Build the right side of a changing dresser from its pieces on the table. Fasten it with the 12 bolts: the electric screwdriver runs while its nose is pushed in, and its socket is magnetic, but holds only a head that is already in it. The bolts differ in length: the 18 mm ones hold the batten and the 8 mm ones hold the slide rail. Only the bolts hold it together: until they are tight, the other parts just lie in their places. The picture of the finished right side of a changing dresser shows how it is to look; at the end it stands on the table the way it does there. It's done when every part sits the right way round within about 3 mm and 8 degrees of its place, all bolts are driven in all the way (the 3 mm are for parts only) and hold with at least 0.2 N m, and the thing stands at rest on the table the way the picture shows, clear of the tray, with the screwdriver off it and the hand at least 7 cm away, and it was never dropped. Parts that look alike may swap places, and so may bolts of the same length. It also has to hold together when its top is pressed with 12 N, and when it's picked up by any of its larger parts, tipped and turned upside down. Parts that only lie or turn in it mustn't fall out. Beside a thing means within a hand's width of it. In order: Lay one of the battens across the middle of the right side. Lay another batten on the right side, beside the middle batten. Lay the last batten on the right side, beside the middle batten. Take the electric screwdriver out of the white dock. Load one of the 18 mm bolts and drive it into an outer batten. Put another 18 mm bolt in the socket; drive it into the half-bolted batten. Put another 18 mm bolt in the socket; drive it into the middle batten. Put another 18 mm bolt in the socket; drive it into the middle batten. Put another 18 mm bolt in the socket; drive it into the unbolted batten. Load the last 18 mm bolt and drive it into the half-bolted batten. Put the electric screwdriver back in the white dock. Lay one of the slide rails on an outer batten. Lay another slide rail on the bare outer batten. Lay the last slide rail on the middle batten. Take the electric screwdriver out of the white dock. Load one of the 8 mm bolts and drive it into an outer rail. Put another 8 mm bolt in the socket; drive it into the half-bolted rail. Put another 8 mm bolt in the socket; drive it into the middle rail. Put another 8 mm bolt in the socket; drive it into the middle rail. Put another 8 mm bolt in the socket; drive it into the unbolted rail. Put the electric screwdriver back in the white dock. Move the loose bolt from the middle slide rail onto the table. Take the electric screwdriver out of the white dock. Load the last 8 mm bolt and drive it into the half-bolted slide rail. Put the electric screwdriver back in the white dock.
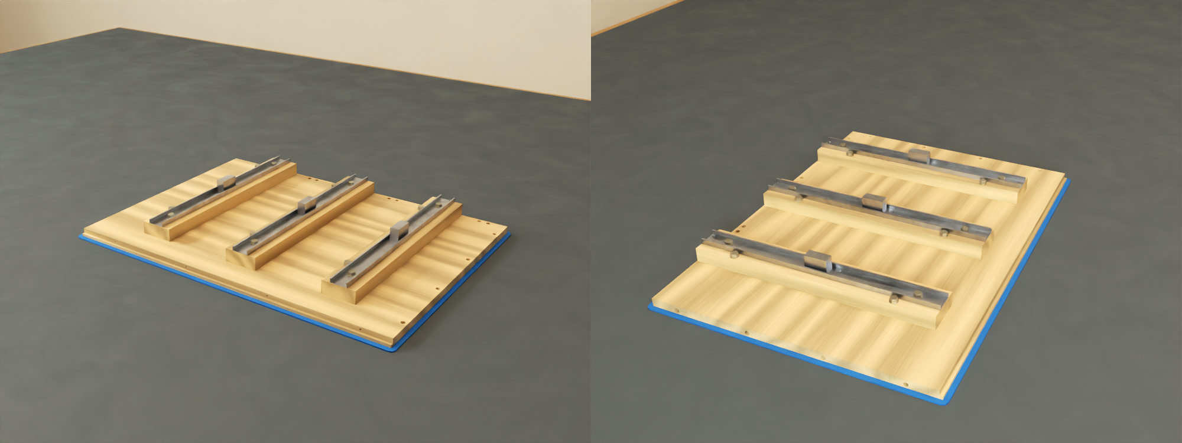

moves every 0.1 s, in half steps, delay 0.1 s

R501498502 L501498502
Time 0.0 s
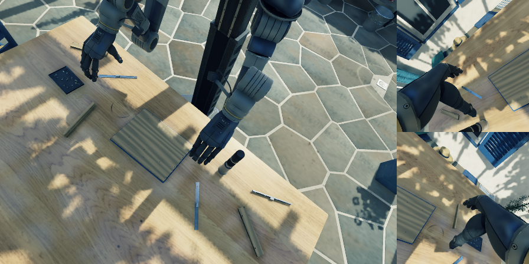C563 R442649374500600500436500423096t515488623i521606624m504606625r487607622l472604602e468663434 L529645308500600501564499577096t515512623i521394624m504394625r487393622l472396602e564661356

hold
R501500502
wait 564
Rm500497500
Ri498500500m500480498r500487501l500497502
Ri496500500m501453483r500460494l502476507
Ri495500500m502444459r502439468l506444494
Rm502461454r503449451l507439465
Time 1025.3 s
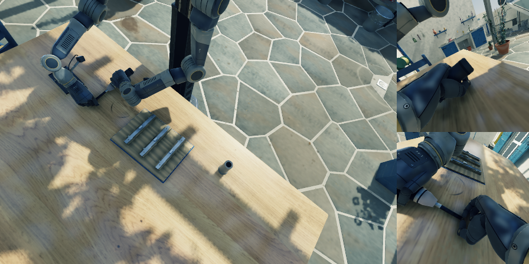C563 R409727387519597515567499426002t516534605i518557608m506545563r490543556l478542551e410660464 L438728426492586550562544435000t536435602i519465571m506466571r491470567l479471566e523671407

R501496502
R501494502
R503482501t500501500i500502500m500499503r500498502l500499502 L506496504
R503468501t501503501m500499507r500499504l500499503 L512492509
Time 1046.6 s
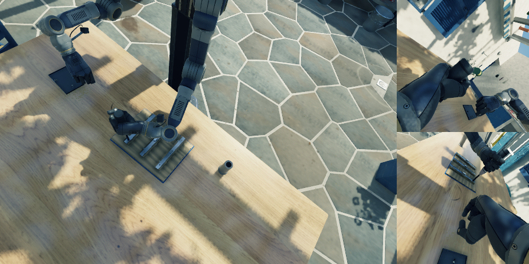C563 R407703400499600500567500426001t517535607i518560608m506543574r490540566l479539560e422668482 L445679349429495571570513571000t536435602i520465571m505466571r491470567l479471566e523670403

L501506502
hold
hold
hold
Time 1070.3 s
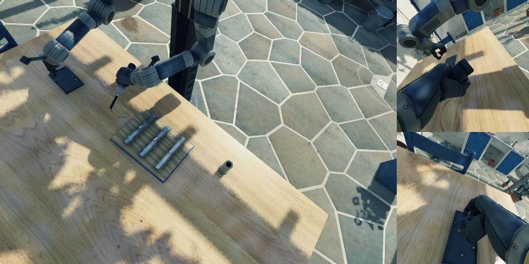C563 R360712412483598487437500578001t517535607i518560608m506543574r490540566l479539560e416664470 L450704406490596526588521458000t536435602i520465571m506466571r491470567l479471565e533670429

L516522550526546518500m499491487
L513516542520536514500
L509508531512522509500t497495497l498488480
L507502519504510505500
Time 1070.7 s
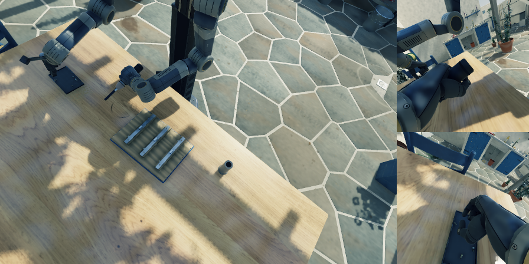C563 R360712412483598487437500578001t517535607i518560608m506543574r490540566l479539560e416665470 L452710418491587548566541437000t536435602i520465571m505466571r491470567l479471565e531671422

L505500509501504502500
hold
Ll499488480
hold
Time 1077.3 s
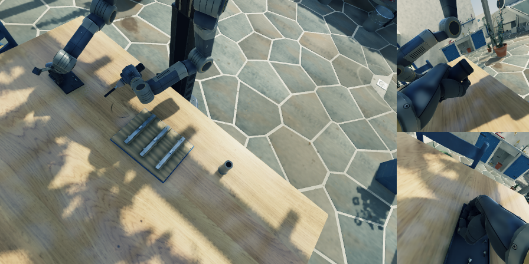C563 R360727412484598485430500571000t518537605i519553606m506543573r490540565l479539558e418666471 L453710420492586551562544435000t536435602i520465571m505466571r491470567l479471565e531671421

R503494503m500500497r500500497l501501498
R503488501t501505498i501496498m500500497l500500498 Lm500491487l499488481
R501482502t500505498i500496498m500500497r500500497l500500498
R501480502m500500497r500500497l500500498
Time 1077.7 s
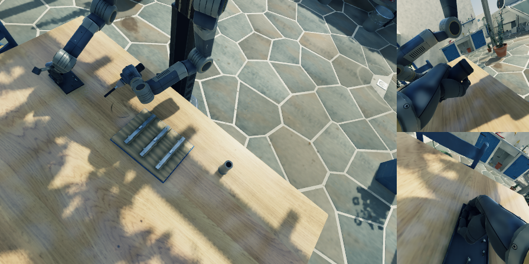C563 R360726412485598485430500571000t518538605i520552607m507543569r490540561l479540555e418666472 L453710420492586551562544435000t536435602i520465571m505466571r491470567l479471565e531671421

R503484503i500496499m500500497l500501498
R503490501m500500497r500501498l500501498
Rt501504498i501495498m500500497l500501498
Rt501505498m500501498r499501498
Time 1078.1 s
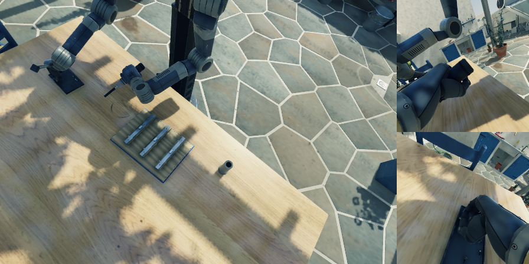C563 R360723412485598485430500571000t518539605i519552607m507544566r490540558l479540553e419666472 L453710420492586551562544435000t536435602i520465571m505466571r491470567l479471565e531671421

Rr499501499l500501499
Rm500501499 Ll498488481
Rr500502499
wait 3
R504494501 L500490500m501491487l499488481
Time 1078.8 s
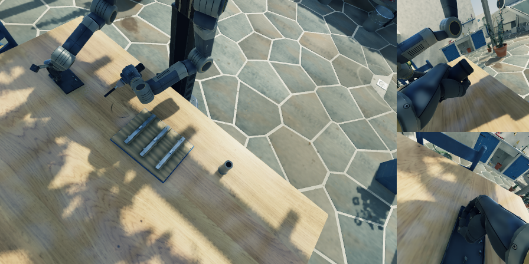C563 R360723412485598485430500571000t518539606i519551607m507545563r490543556l478542551e418666472 L453710420492586551562544435000t536435602i520465571m505466571r491470567l479471565e531671421

R510486498502498499500 L500478500
R517478494504486501500 L501458502
R524470489504470501500 L499434504
R529470487506452500500 L498414507
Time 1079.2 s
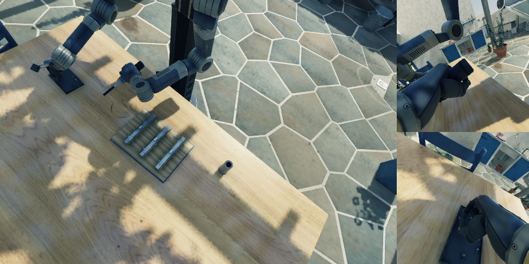C563 R362720411486598486426499568000t518539606i519551607m507545563r490543556l478542551e419666473 L453706420492586551562544435000t536435602i520465571m506466571r491470567l479471565e531671421

R531476485509438501500 L496404508498500501500m500491487
R534482483511430500500 L491404512
R536486483511428500500e543512538 L485412516
R538488482509428501500 L480442522
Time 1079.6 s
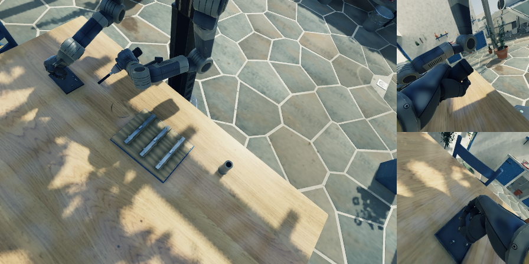C563 R369715408492599488404496529000t518539606i519551607m507545563r490543556l478542551e427669480 L451686422492586550562544435000t536435602i520465571m506466571r491470567l479471565e530671419

R540490481509428501500 L475484526
R541492479511426500500 L475528526499500503500m499491487
R541494479511426500500 L480566520
R541496479508428499500 L486588516
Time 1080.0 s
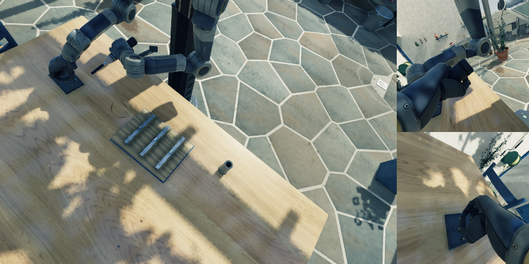C563 R377713403498600493404496473000t518539606i519551607m507545563r490543556l478542551e438671486 L446682427492586550562543435000t536435602i520465571m506466571r491470567l479471565e529672415

R542496481508430499500 L491596512
R542498481506428498500 L495598508
R542502481504428494500 L496598506
R539504479504428492500e455496506 L496592501
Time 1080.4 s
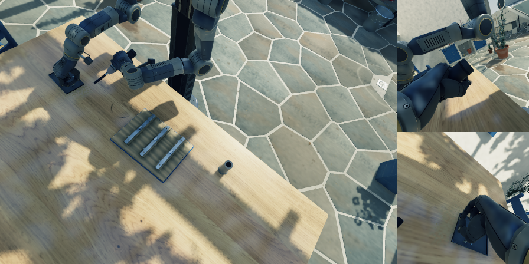C563 R387712398501600498432500427000t518539606i519551607m507545563r490543556l478542551e442671487 L443703430492586550562544435000t536435602i520465571m505466571r491470567l479471565e530671417

R541506479500426489500 L495580498
R538508482500426487500 L496566495
R540510481499428485500t501505497 L497550497m500491487l499488480
R539514484501428485500 L497534497e493498475
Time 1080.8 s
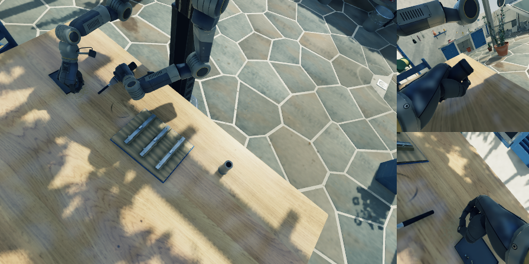C563 R396714394508600502481504402000t518539606i519551607m507545563r490543556l478542551e430670487 L442722430492586550562544435000t536435602i520465571m505466571r491470567l479471565e528672413

R537516485501426485500 L496522495
R535520485499428485500 L498514494
R532526484499430485500 L500508500
R527532486500440487500 Lt498497499
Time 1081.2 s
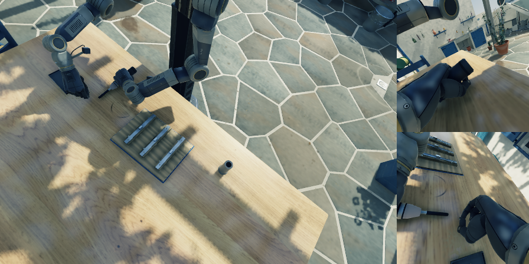C563 R404718390516598509536503407000t518539606i519551607m507545563r490543556l478542551e411663480 L441728429492586550562544435000t536435602i520465571m505466571r491470567l479471565e526671408

R521534488499456492500 Lt498499500
R515532495499472496500
R508526499499488498500 Lt498499499
R504518501
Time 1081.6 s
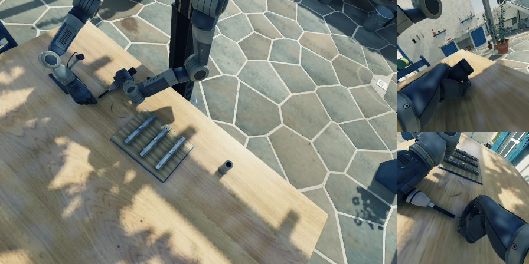C563 R409725388518597515566499425000t518539606i519551607m507545563r490543556l478542551e404657467 L441729429491587549562544434000t536436603i520465571m505466571r491470567l479471565e526671408

R503508501
R501502502500500500500
hold
hold
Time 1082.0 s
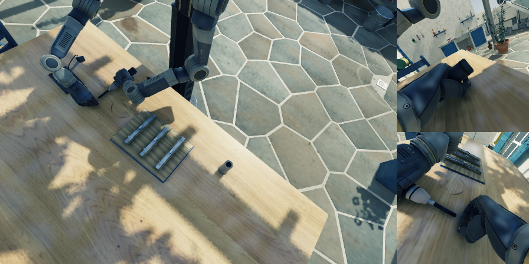C563 R409728387519597515567498426000t518539606i519551607m507545563r490543556l478542551e404657465 L441729429491587549562544434000t536437603i520465571m505466571r491470567l479471565e526671408

Lm501491487
hold
hold
hold
Lm500491487
Ll500488481
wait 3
Rt500505497
Ll499488481
hold
L500498500
L497498499m499491487
L497496497
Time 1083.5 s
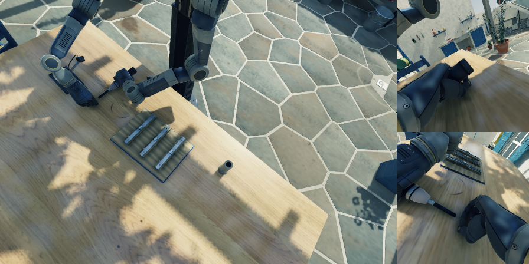C563 R409728387519597515567498426000t519539606i519551607m507545563r490543556l478542551e404657465 L441729429491587549562544434000t536437603i520465571m506466571r491470567l479471565e526671408

L494494496
L494494494
R501500502 L494496494
L494496494l498488481
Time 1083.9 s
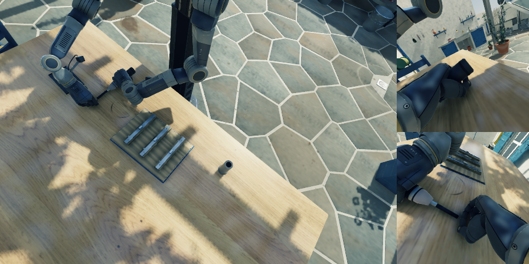C563 R409728387519597515567498426000t519539606i519551607m507545563r490543556l478542551e404657465 L439728427491586550562544435000t536437603i520465571m505466571r491470567l479471565e525671406

L496498495500500500500m500491487
L496498495i501491486
L495498493l499488481
L495498491
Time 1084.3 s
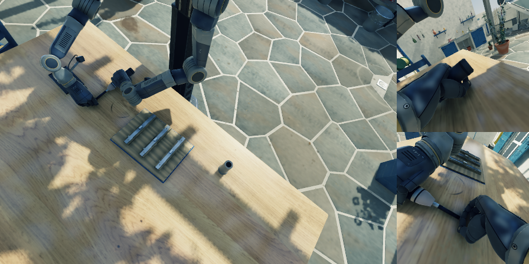C563 R409727387519597515567499426000t518539606i519551607m507545563r490543556l478542551e404657465 L438728427491586550562544435000t536437603i520465571m505466571r491470567l479471565e524671405

L493496492
L493496492t498497499
L495496491
L497496491
